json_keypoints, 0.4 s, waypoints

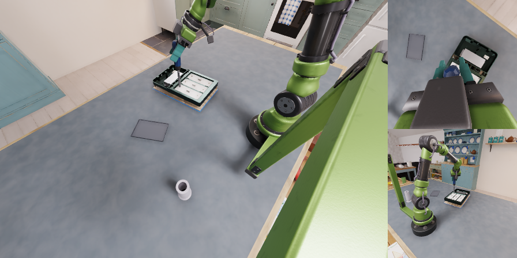R 467 79 222, 39 40 -83, 75 -66 3, 33. Camera 27 448 533, 36 -41 -84, -75 -67 0
{"arm": {"points": [420.5, 30.9, 321.6, 447.1, 96.5, 221.1, 487.1, 61.3, 222.9]}}

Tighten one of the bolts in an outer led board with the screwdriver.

{"arm": {"points": [421.2, 31.3, 316.2, 460.4, 85.8, 216.2, 475.4, 72.6, 216.9]}}
